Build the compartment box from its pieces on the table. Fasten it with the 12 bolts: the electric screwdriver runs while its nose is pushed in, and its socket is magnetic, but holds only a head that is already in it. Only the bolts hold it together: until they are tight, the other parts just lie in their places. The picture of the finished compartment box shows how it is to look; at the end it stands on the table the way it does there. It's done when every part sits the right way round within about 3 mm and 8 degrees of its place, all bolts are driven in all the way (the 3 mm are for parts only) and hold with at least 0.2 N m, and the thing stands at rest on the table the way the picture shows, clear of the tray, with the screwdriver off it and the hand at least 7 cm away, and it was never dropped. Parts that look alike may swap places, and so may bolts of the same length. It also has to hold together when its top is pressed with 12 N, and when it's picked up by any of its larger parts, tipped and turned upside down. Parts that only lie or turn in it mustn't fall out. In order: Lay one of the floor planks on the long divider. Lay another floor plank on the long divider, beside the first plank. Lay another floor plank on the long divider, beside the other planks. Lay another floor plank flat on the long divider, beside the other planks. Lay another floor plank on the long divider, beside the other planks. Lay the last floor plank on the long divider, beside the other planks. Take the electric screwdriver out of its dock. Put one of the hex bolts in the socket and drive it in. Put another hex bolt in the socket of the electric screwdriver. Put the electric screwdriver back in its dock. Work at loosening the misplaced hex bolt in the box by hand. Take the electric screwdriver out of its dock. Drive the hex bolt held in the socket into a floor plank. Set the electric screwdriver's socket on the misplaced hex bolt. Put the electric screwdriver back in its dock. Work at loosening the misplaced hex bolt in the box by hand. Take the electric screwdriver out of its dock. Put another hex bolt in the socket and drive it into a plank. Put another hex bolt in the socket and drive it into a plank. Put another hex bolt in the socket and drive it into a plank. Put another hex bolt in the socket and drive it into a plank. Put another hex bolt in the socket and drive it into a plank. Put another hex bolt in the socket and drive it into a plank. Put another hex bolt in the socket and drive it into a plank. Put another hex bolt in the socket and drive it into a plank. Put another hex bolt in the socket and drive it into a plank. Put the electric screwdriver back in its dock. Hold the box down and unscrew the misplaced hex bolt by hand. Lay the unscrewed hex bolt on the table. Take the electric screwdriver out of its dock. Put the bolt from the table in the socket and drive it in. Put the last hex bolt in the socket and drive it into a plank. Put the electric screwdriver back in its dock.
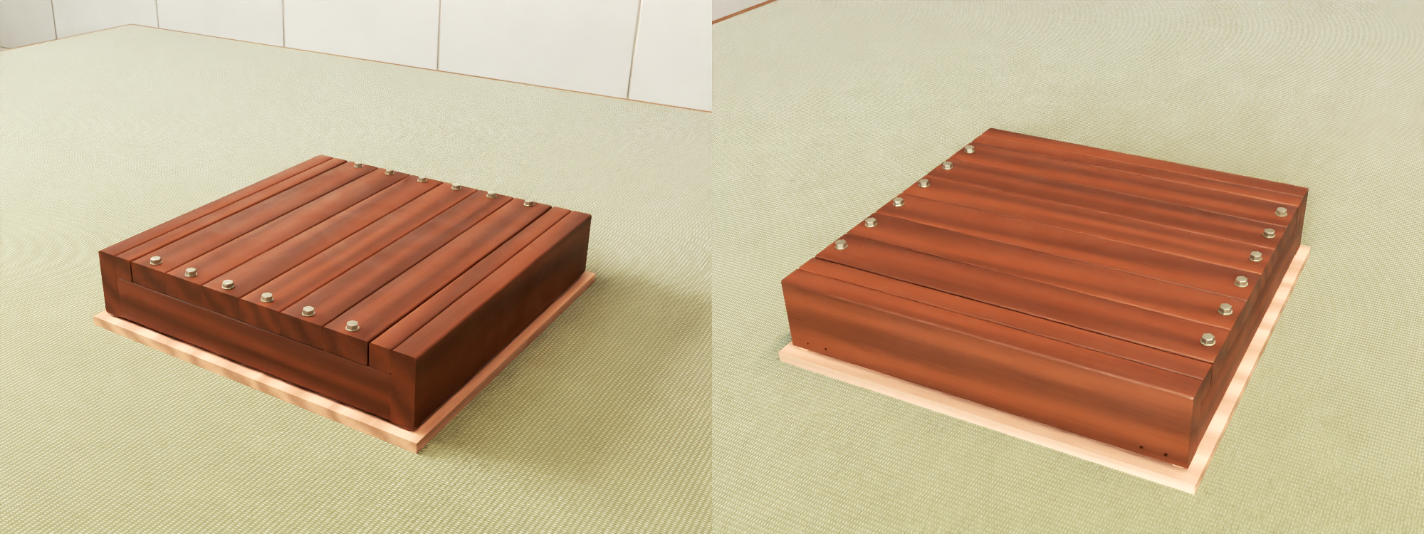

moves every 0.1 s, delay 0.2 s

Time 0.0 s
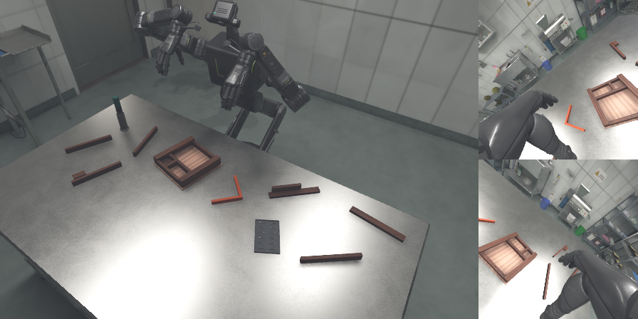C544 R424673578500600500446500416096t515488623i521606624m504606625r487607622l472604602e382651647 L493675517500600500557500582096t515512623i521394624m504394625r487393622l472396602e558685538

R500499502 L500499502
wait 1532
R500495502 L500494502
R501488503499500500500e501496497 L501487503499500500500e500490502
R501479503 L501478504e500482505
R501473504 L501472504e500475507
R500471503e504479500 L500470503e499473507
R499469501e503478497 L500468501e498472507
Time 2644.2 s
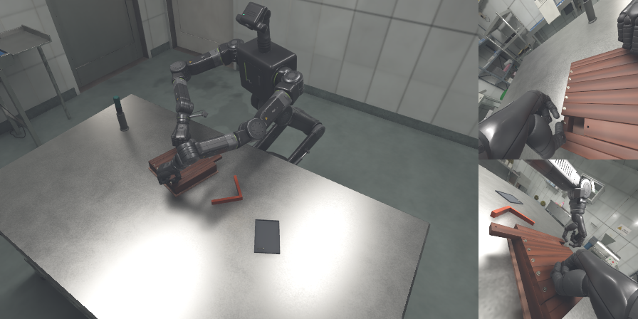C544 R433759532500593464496464407000t534568598i521543563m505540564r490538559l478537555e418716648 L425755479500600499598500478000t518465607i519442608m506456574r490460566l478461559e512713515

hold
hold
Rt498488509
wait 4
L500501501
L500502501
L501502500501500499500
L500502500
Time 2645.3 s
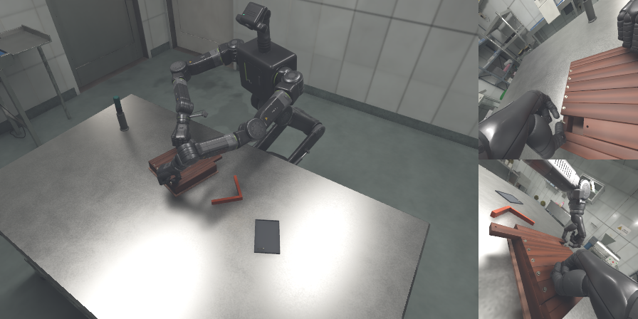C544 R433759532500593464496464407000t534568598i521543563m505540564r490538559l478537555e418716648 L425756479500600499598500478000t518465607i519442608m506456574r490460566l478461559e512713515

L500502501
hold
L501501500
L500501500
hold
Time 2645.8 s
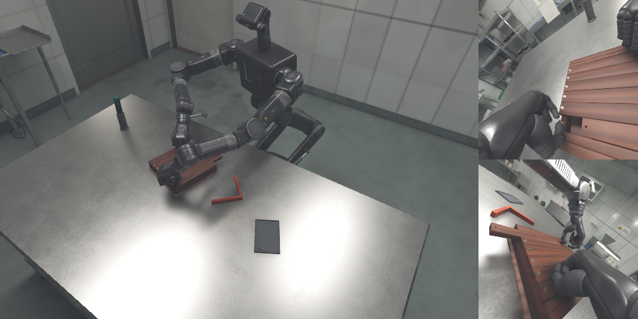C544 R433759532500593464496464407000t534568598i521543563m505540564r490538559l478537555e418716648 L425757480501600500598499478000t518465607i519442607m506456574r490460566l478461559e512713516

hold
Rt499489510
Li500500501
hold
Lt500499499
hold
Lt500496500i500504500
Rt498489509 Li500505500
Li501505500
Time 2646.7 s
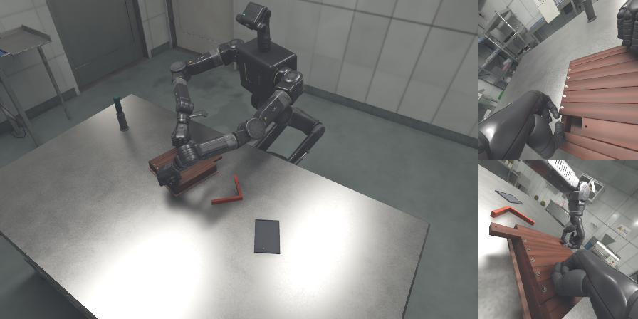C544 R433759532500593464496464407000t534568599i521543563m505540564r490538559l478537555e418716648 L425757480501600500598499478000t518464606i519442608m506456574r490460566l478461559e511713516

Lt500500499i500501499
Lt501497498i501503497m500500499r500500499l501500499
Li501504497m500500497r500500497l501500498
Lt501495497i501505497l500500497
Li501506497m500500497r500500497
Lt501494497m500500497r500500497l500499498
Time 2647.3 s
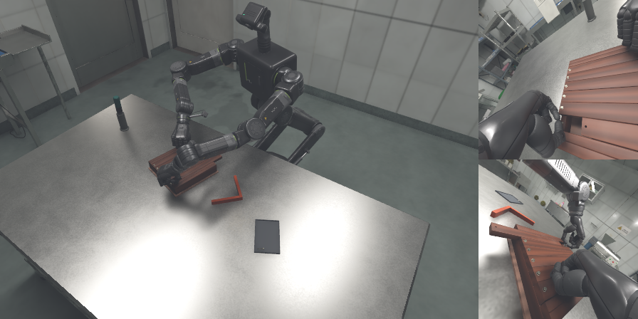C544 R433759532500593464496464407000t534568598i521543563m505540564r490538559l478537555e418716648 L425758480501600500598499478000t518462606i519445608m506456573r490460565l479461558e511713516

Lt501493497i501507496m500500497l501499498
Lm500500497r500499498
Lt501492496i501508495m500500497r500499498l500499498
Lt501491495i502509495r500499498
Rt498488509 Lm500499498r500499498
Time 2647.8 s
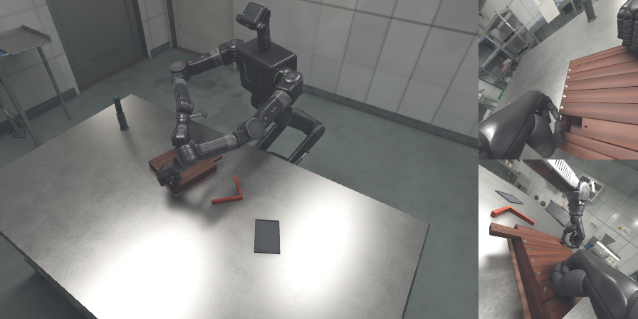C544 R433759532500593464496464407000t534568598i521543563m505540564r490538559l478537555e418716648 L425757480501600500597499478000t518462606i519446608m506456568r490459561l479460555e511713516

Lt501490495i502509495l500500499
Lt502489494i501510494m500499498r500499498
Lt502488494l500500499
Lt503488493i500511493l500499499
L501501500500495500500t502488493m500500499r500499499
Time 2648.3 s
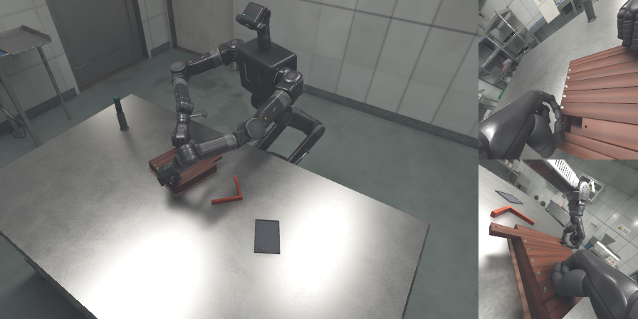C544 R433759532500593464496464407000t534568598i521543563m505540564r490538559l478537555e418716648 L425757480501600500597499478000t517462606i521447608m506455565r490458558l478459553e511713516

L501501500500488500500
L501501500500484500500l500500499
L501501500500484500500
L501500500500484500500
L501500500500484500500e512507495
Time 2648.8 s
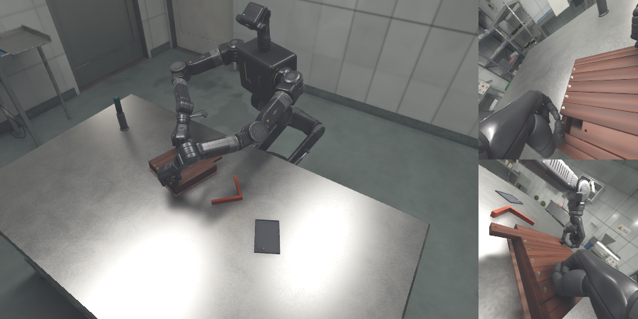C544 R433759532500593464496464407000t534568598i521543563m505540564r490538559l478537555e418716648 L425757479500600500600500491000t518462606i519446608m506455563r490457556l478458551e515717514

L500500500500484500500
L500500500500484500500
L500500501500484500500
L500500501500483500500
L500501501500483500500
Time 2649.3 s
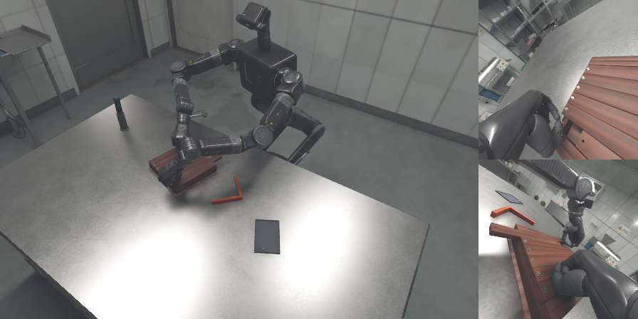C544 R433759532500593464496464407000t534568598i521543563m505540564r490538559l478537555e418716648 L426757479500600500598500520000t518462606i519446608m506455563r490457556l478458551e521721512

L500501500500485500500i502511493
L500501500500490500500
hold
hold
Rt499488510
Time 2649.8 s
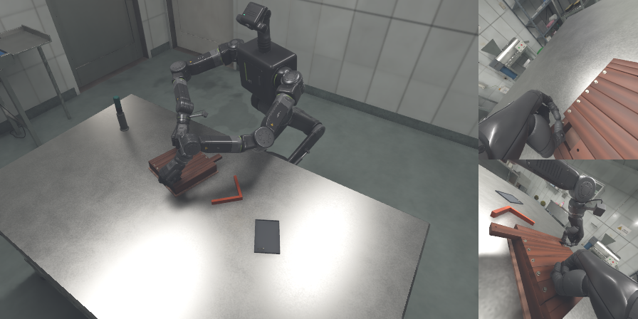C544 R434759532500593464496464407000t534568598i521543563m505540564r490538559l478537555e418716648 L426757479500600500589500545000t518462606i520446608m506455563r490457556l478458551e522723513

hold
hold
hold
Lt503488493
L499501501500498500500
Rt499488509 L499501501500492500500
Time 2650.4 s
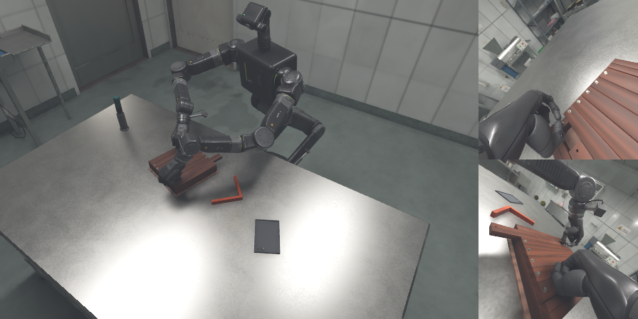C544 R433759532500593464495464407000t534568598i521543563m505540564r490538559l478537555e418716648 L426757479500600500589500546000t517462606i521446608m506455563r490457556l478458551e522723513

L500501501500486499500
L500500501500484499500
L499500501500484500500
L499500501500484500500
L499501501500484500500
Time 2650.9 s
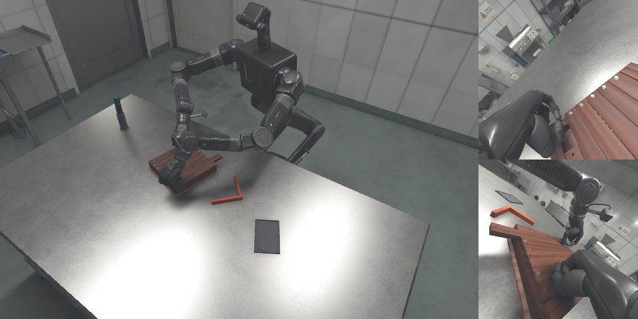C544 R433759532500593464495464407000t534568598i521543563m505540564r490538559l478537555e418716648 L427757479500600500578500562000t517462606i521447608m506455563r490457556l478458551e521724513

L499501501500484499500
L499500501500484499500
L499500501500484500500
L499500501500484500500e490495505
L499500501500484500500
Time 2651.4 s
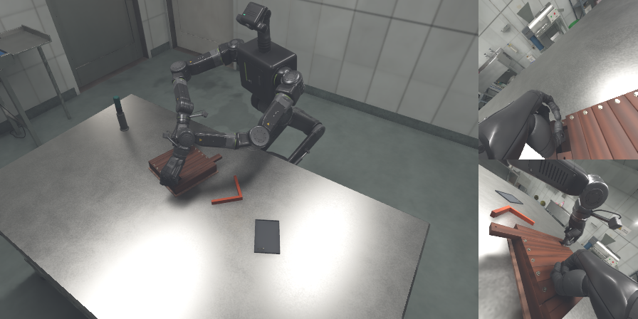C544 R433759532500593464495464407000t534568598i521543563m505540564r490538559l478537555e418716647 L427757479500600501557500582000t517462606i521447608m506455563r490457556l478458551e517724516

L499500500500487499500t504487492
L499500500500493499500
hold
hold
hold
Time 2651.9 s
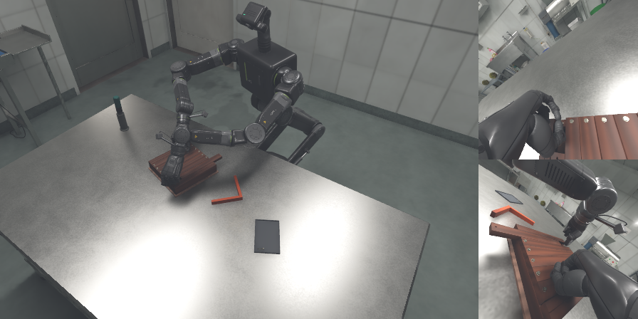C544 R433759532500593464495464407000t534568598i521543563m505540564r490538559l478537555e418716647 L427757480500600500539500592000t518462607i521447608m506455563r490457556l478458551e513722518

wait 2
L499500500500499500500
L499500500500494500500
L500500500500489500500
L500500500500487500500
L499500500500486500500
L499501500501486500500
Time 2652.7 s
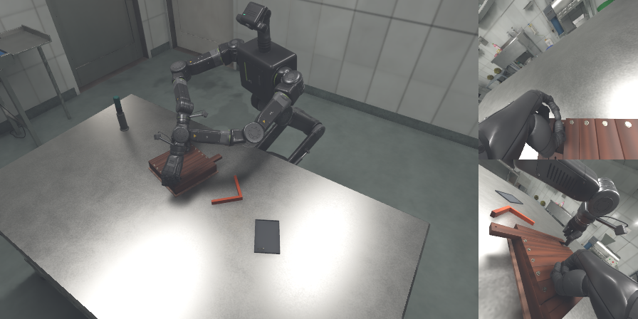C544 R433759532500593464495464407000t534568598i521543563m505540564r490538559l478537555e418716648 L427757480500600500532500595000t519462607i521447608m506455563r490457556l478458551e511722519

L500501499501485499500
L500501499500485499500
L500501499500485499500
L500501499500486500500
Rt498488510 L500501499500486500500
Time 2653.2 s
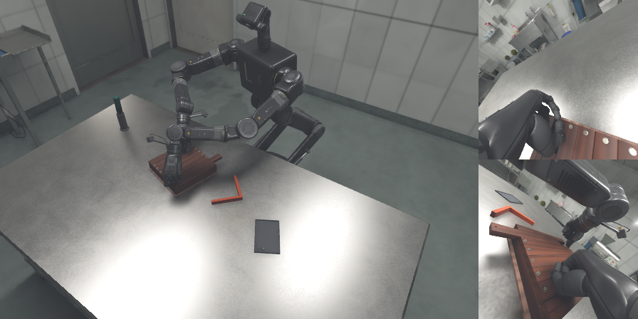C544 R433759532500593464495464407000t534568598i521543563m505540564r490538559l478537555e418716647 L427757480500600501509499600000t519462607i521447608m506455563r490457556l478458551e505719524

L500501499500485500500
L500501499500486499500
L500501499500491499500
hold
hold
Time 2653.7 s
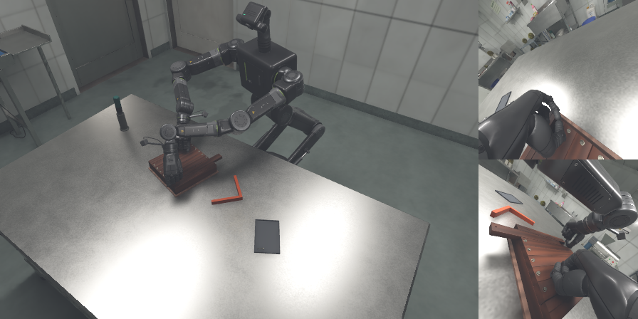C544 R433759532500593464495464407000t534568598i521543563m505540564r490538559l478537555e418716647 L427757480499600500483500599000t519462607i521447608m506455563r490457556l478458551e497713531

Rt498488509
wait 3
Lt502492496i500507496
Lt500499499i500501499
Lt500501500i500499500
Lt500502500i500498500
Lt500503500i500497500
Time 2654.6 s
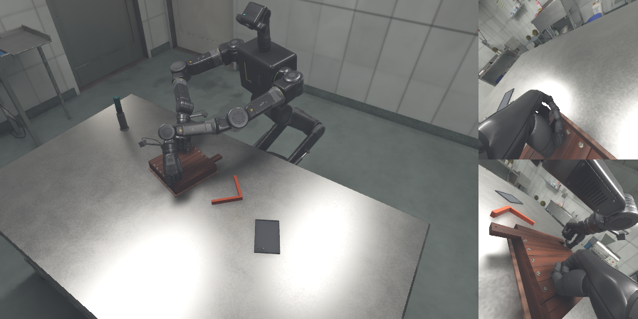C544 R433759532500593464495464407000t534568598i521543563m505540564r490538559l478537555e418716647 L427757480500600500478500597000t519462607i521447608m506455563r490457556l478458551e495711532

L501500500t500503500i500497500
Lt500504501i500497500
hold
hold
Lt500502501
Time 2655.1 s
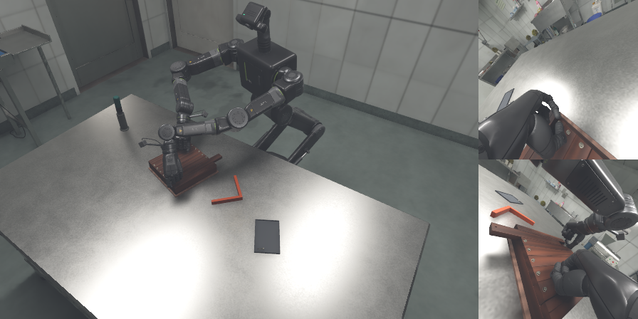C544 R433759532500593464495464407000t534568598i521543563m505540564r490538559l478537555e418716647 L427757480500600500478500598002t519465606i521443608m506455563r490457556l478458551e495711532

hold
hold
hold
hold
Lt501502501
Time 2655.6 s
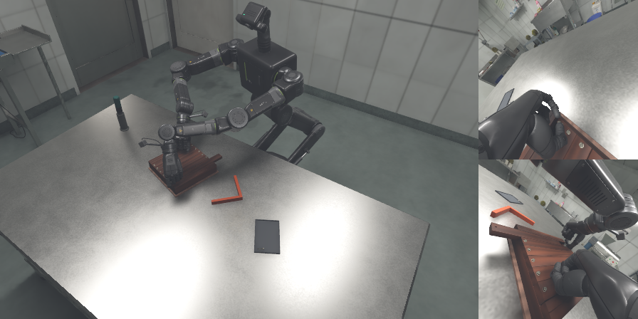C544 R433759532500593464496464407000t534568598i521543563m505540564r490538559l478537555e418716647 L427757480500600500478500598003t519467606i521442608m506455563r490457556l478458551e495711532

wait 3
Rt499488510
hold
L500499500
L500496500
L500493500t500501501
L500491500500501500500t499501500i499497500m500501502r500501502l500501501
L501491500500505500500t498506500i498491500m500501506r500502503l501502504
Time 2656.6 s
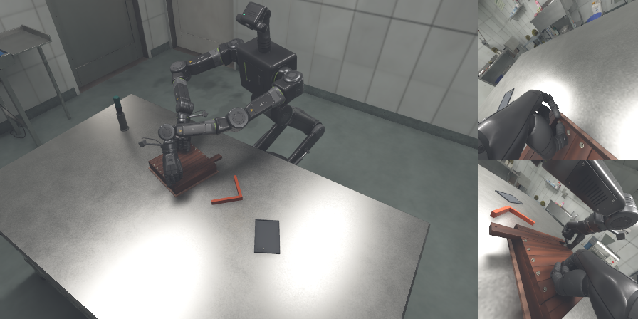C544 R433759532500593464495464407000t534568598i521543563m505540564r490538559l478537555e418716648 L427757480500600500478500598005t520468607i521442608m506455563r490457556l478458551e495711532

L501493501500510500500t498504500i498492500m500502507r500503504l501503504
L501495500500514500500t499503500i498495500m500501507r500501505l501501505
L501496501501517500500m500500505
L501496502501518500500r500500504l500500503
Rt498488509 L501496502500518500500m500499502e519509483
